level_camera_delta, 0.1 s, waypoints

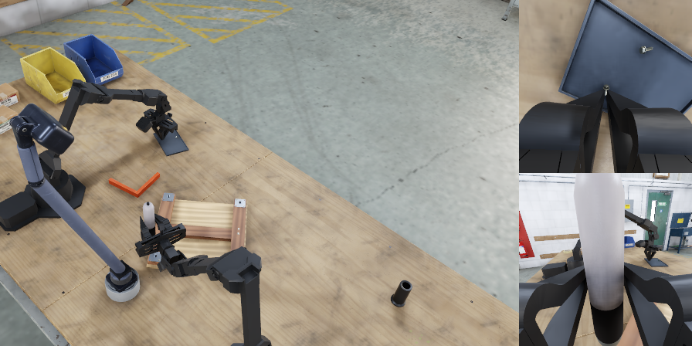R -220 1150 978, -58 -3 82, 82 0 58, 32. L -264 1324 1558, 0 100 1, 80 0 -59, 2. Camera 1339, 7 69 72, 99 -10 0

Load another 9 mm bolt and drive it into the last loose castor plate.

R500500500500500500490 L500500500500499500498
